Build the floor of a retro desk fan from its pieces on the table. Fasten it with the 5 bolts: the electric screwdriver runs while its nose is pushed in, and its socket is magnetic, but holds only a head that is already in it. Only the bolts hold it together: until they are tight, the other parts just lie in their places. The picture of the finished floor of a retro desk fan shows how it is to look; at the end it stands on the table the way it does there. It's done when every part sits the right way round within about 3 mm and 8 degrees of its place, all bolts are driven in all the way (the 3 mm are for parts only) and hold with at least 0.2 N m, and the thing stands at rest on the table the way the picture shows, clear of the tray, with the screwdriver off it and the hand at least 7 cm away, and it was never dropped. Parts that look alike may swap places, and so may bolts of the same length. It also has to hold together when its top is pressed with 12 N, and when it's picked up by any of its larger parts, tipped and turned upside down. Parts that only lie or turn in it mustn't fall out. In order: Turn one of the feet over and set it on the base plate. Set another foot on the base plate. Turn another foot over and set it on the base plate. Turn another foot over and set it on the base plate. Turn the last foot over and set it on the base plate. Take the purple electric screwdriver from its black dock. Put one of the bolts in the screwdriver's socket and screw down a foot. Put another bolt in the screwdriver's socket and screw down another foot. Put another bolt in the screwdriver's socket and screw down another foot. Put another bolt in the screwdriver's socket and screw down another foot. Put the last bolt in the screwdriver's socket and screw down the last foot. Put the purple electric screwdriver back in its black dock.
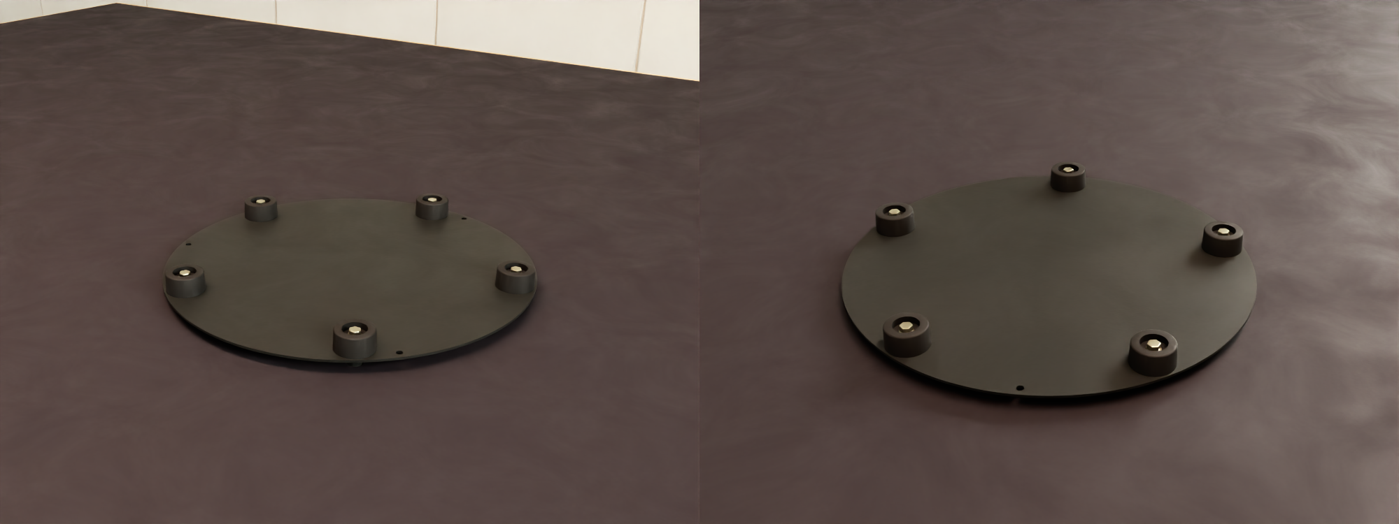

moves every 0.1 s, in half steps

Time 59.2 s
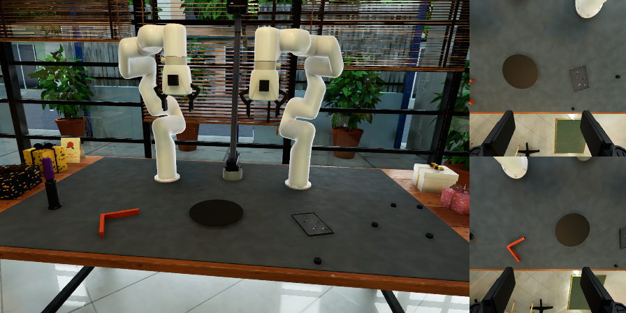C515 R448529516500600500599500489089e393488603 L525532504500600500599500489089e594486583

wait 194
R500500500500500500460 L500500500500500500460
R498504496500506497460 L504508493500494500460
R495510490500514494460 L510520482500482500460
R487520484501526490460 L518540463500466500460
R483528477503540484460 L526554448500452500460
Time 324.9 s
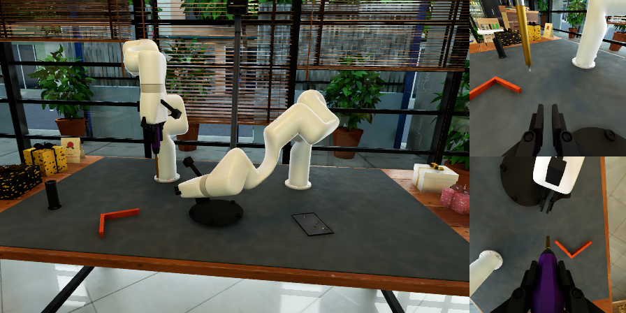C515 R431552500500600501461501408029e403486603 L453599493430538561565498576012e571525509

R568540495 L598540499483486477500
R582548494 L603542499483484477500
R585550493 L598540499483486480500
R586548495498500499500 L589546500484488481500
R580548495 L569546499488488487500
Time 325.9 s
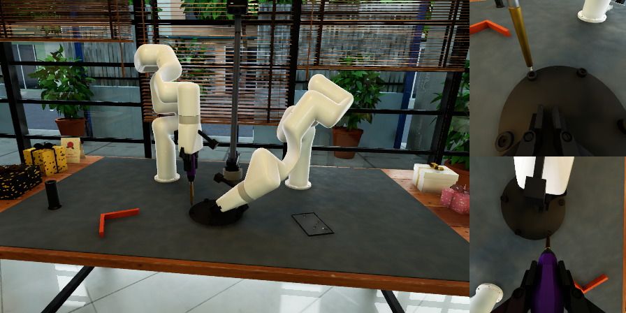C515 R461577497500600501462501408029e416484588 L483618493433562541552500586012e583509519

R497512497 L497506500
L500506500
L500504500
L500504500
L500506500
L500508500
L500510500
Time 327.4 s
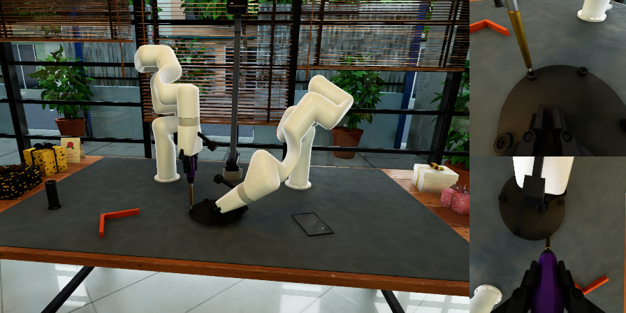C515 R461578497500600501462501408029e416484588 L483618493433562541552499585013e583511518

hold
hold
hold
hold
hold
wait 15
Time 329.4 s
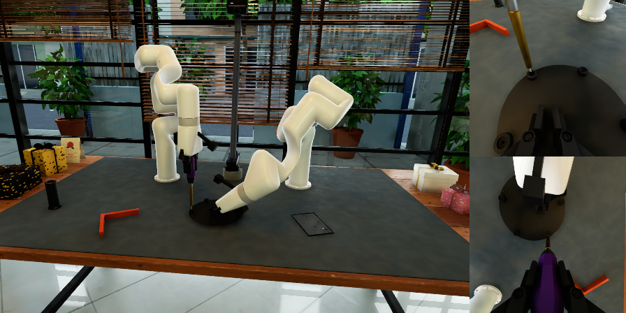C515 R461578497500600501462501408029e416484588 L483618493433562541552499585013e583511518

R500504500
R502510501
R502510501
R501506498
R501504498
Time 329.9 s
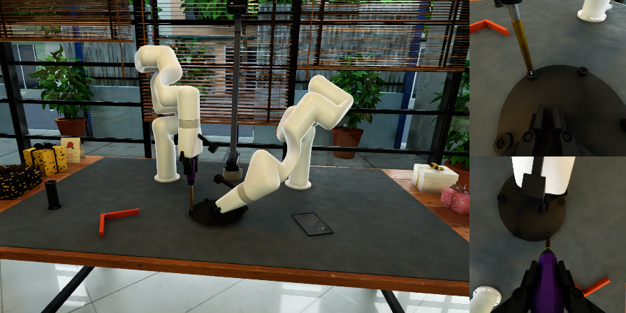C515 R461580497500600501462501408029e417484587 L483618493433562541552499585013e583511518

R500504500
R500502500
hold
hold
R501498498
R502498501
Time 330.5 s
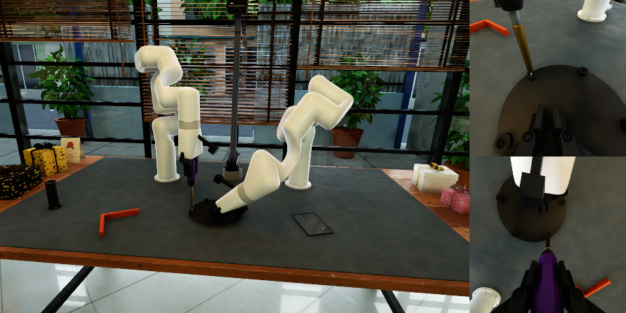C515 R461581497500600501462501408029e417484587 L483618493433561541552499585013e583511518

R500498503
R499500502
R497500497
hold
R500498497
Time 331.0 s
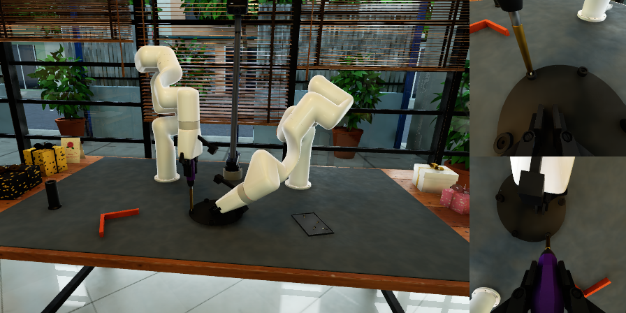C515 R461581497500600501462501408029e417484587 L483618493433562541552499585013e583511518

R503500500
hold
R502500501
hold
R500500500
hold
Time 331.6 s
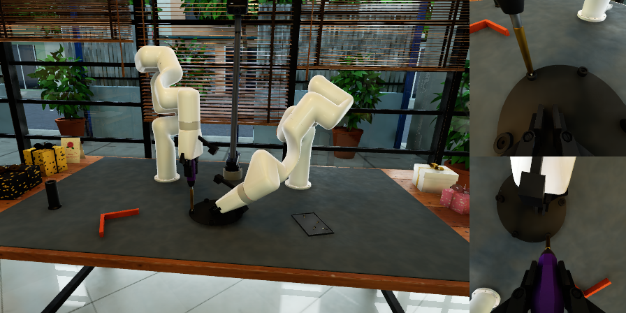C515 R461582497500600501462501408029e417484587 L483618493433562541552499585013e583511518

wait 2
R500500500
R500502500
R500504500
R498504499
hold
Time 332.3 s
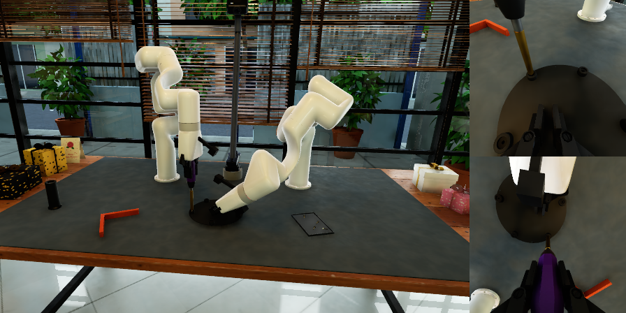C515 R461583497500600501462501408029e417484586 L483618493433562541552499585013e583511518

hold
R498500499
R500500497
R501500498
R503500503
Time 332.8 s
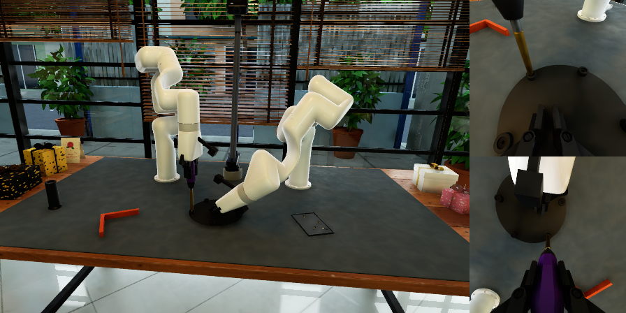C515 R461583496500600501461501408029e418484586 L483618493433562541552499585013e583511518

R502500504
R499500504
R497502500
R497502497
R500502497
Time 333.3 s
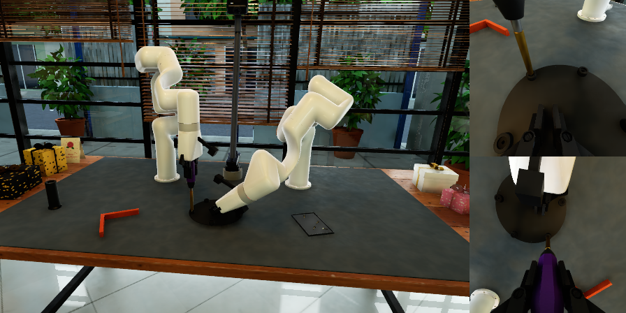C515 R461583497501600501462501408029e417484586 L483618493433562541552499585013e583511518

hold
R502502501
hold
R500504500
hold
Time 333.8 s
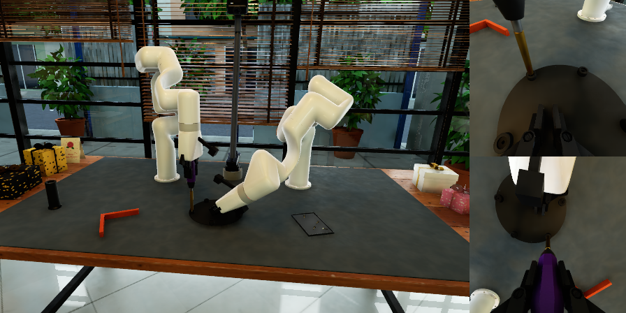C515 R461583497500600501462501408029e418484586 L483618493433562541552499585013e583511518

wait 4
R499506502
hold
R499508502
R500508500
R500510500
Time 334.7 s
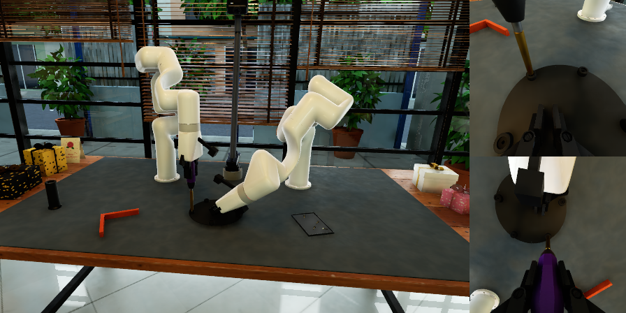C515 R461583497500600501462501408029e418484586 L483618493433562541552500585013e583511518

hold
R499510502
hold
R499510502
hold
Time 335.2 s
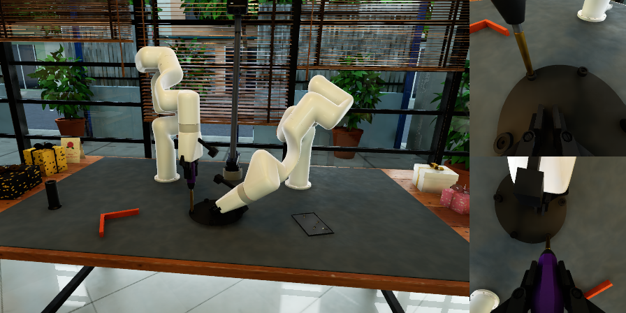C515 R461584497500600501462501408029e418484586 L483618493433562541552500585013e583511518

R499510502
hold
R499512502
hold
hold
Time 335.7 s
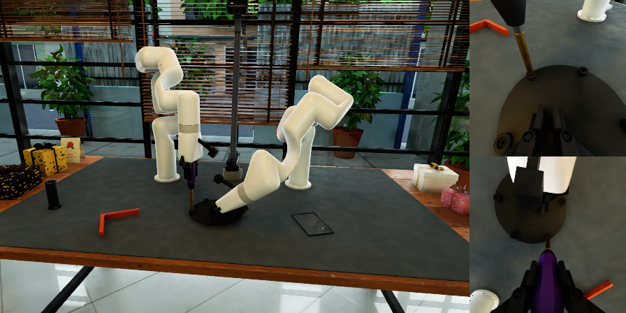C515 R461584497500600501462501408029e418484586 L483618493433562541552500585013e583511518

hold
hold
hold
R499512502
hold
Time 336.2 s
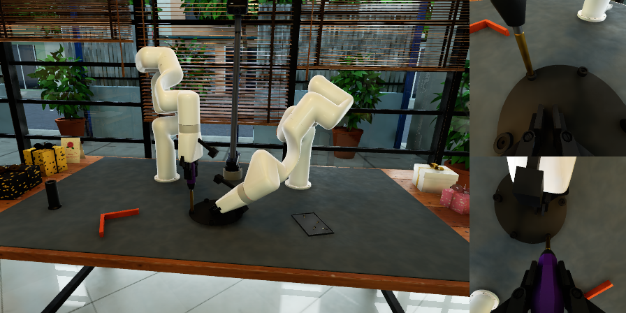C515 R461584497500600501462501408029e418484586 L483618493433562541552500585013e583511518

hold
hold
hold
hold
hold
